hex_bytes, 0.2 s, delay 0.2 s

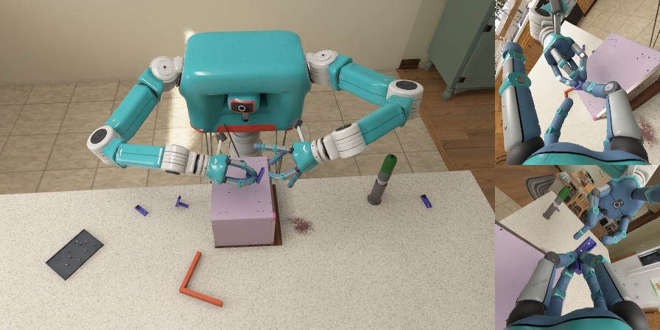R 7 822 664, 96 26 -6, -5 -4 -100, 4, tips 0 -8 123, 5 0 123, 0 10 122, -7 0 122. L 61 782 660, -84 54 6, 7 0 100, 25, tips 0 19 123, 90 0 114, 0 -19 123, -89 0 115. Base. Camera 1088, -1 76 65, 100 1 0

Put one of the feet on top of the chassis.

800800800800800800FFF8008008008008008008008008008008008007FE7FD73A800800800CB480080080080C8007F48008008007EA8007F0800800800
